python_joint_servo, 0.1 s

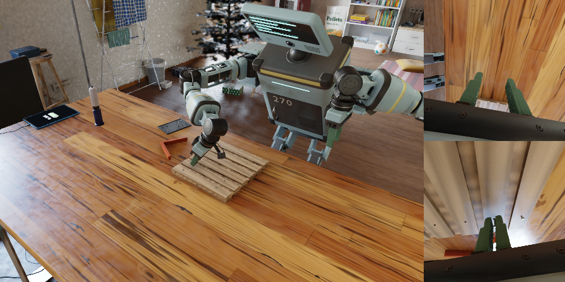R joints 119 26 -100 89 -109 98 -35, 569 -206 45, 11 -43 -90, 98 17 4, 6. L joints 140 59 -83 116 -71 106 -32, 432 279 267, -1 0 -100, 100 -4 -1, 41. Torso joints 344. Base. Camera 1392 498 818, -68 -51 -53, -60 80 1
right.servo_j([2.070, 0.455, -1.753, 1.557, -1.911, 1.718, -0.617])
right.gripper.move(0.006)
left.servo_j([2.438, 1.022, -1.448, 2.017, -1.236, 1.845, -0.556])
left.gripper.move(0.041)
torso.move(0.344)
base.move(0.000, 0.000, 0.000)

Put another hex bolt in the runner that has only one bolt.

right.servo_j([2.067, 0.454, -1.754, 1.555, -1.913, 1.715, -0.617])
right.gripper.move(0.000)
left.servo_j([2.438, 1.022, -1.449, 2.018, -1.237, 1.845, -0.555])
